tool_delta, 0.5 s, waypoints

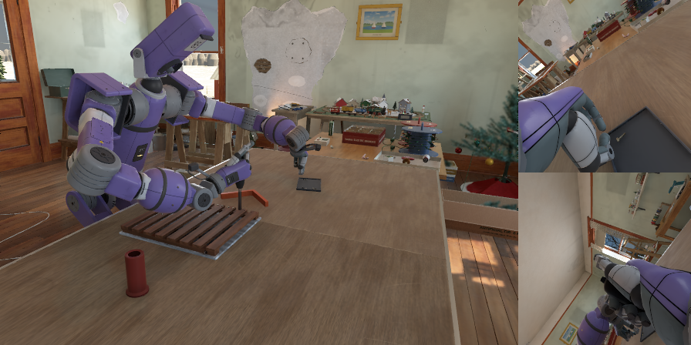R -50 273 1119, 10 -35 93, 98 -14 -16, 0, tips 67 95 79, 21 35 77, 5 29 63, -11 27 58. L 190 449 1460, 2 99 10, -20 11 -97, 0, tips 18 -36 106, 18 -58 108, 6 -43 74, -10 -40 66. Base. Camera 1237, 1 29 96, 100 -2 0

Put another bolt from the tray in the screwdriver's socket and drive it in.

R503501501500501501500t497501500i500500496m500501497r500502499 L500500500500500500501t499500500i500500500m500500500r500500500 B500500500
